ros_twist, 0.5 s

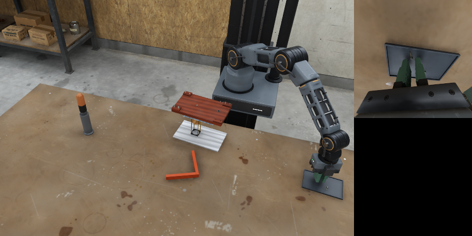R 483 408 25, 6 1 -100, -28 96 0, 13. Base. Camera 1387 123 979, -72 -24 -65, -32 95 0

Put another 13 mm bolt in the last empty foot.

twist: {linear: {x: -0.001, y: -0.001, z: -0.015}, angular: {x: 0.00, y: 0.00, z: 0.02}}
gripper: {position: 0.013}
cmd_vel: {linear: {x: 0.000, y: 0.000}, angular: {z: 0.000}}
